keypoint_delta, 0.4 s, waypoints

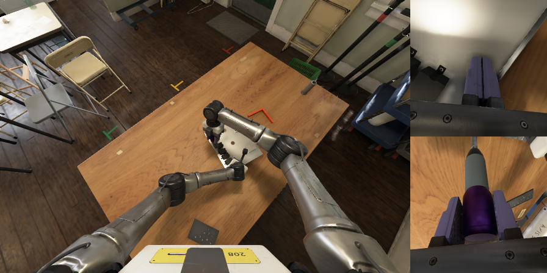R 43 680 255, 3 91 -41, 79 -27 -55, 36. L 211 855 155, 29 86 41, 81 0 -58, 0. Base. Head 0 69. Camera 883, 0 93 36, 100 0 0

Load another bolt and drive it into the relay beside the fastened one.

R501503498527489481471509519 L499504499504500497496500503
